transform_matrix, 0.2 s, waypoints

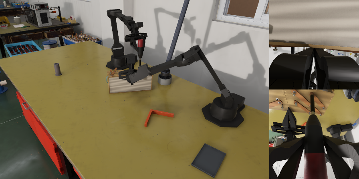R 175 -79 266, 21 72 -66, -96 29 1, 36. L 274 -65 135, -57 -76 -31, 80 -60 -1, 0. Camera 1002 781 664, -58 -64 -50, -74 67 1
right matrix: -0.193 -0.958 0.212 0.175 -0.629 0.287 0.723 -0.079 -0.753 0.006 -0.658 0.266; gripper: 0.036
left matrix: 0.180 0.801 -0.571 0.274 0.258 -0.599 -0.758 -0.065 -0.949 -0.011 -0.314 0.135; gripper: 0.000

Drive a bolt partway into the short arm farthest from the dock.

right matrix: -0.193 -0.958 0.212 0.175 -0.630 0.287 0.722 -0.079 -0.752 0.006 -0.659 0.266; gripper: 0.026
left matrix: 0.181 0.802 -0.570 0.274 0.258 -0.598 -0.759 -0.065 -0.949 -0.010 -0.315 0.135
